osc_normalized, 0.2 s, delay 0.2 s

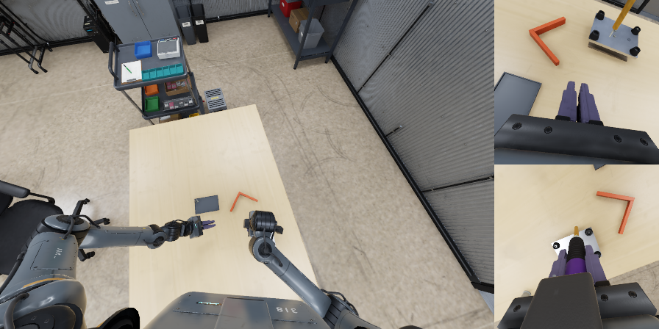R 229 -12 267, -5 17 -98, 100 0 -5, 29. L 225 193 119, 21 -70 -69, -93 -35 8, 9. Base. Camera 216 4 1054, 36 2 -93, 7 -100 0

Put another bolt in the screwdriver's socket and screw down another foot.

[0.073, -0.138, -0.027, -0.058, -0.030, 0.000, 1.00, 0.172, 0.216, -0.059, 0.271, 0.129, 0.092, 0.80, 0.000, 0.000, 0.000]
